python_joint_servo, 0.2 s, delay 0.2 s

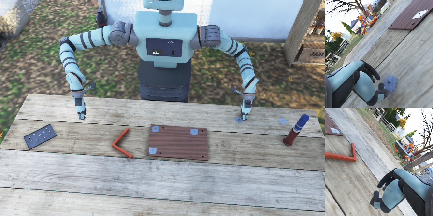R joints 6 78 -1 120 80 -68 45, 451 -381 880, 0 0 -100, 99 16 0, 4, tips 15 27 90, 15 52 92, 6 37 62. L joints -25 42 25 125 70 -73 23, 314 453 787, 0 0 -100, -100 -2 0, 5, tips 15 -27 90, 15 -52 92, 5 -36 62. Torso joints 209. Base. Camera 1201 86 1905, -63 -6 -77, -9 100 0
right.servo_j([0.111, 1.360, -0.026, 2.088, 1.396, -1.181, 0.780])
right.gripper.move(0.004)
right.move_thumb(0.015, 0.027, 0.090)
right.move_index(0.015, 0.052, 0.092)
right.move_middle(0.006, 0.037, 0.062)
left.servo_j([-0.434, 0.735, 0.443, 2.189, 1.217, -1.268, 0.399])
left.gripper.move(0.005)
left.move_thumb(0.015, -0.027, 0.090)
left.move_index(0.015, -0.052, 0.092)
left.move_middle(0.005, -0.036, 0.062)
torso.move(0.209)
base.move(0.000, 0.000, 0.000)

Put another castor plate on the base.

right.servo_j([0.111, 1.360, -0.026, 2.088, 1.398, -1.181, 0.780])
left.servo_j([-0.422, 0.691, 0.422, 2.208, 1.130, -1.290, 0.487])
left.move_thumb(0.015, -0.026, 0.090)
left.move_middle(0.005, -0.037, 0.062)
